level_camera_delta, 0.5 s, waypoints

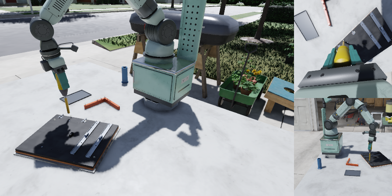R -339 332 703, 11 99 10, 68 0 -73, 40. Camera 527, 1 48 88, 100 -3 0

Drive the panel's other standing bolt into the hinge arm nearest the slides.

R504508503500500500490
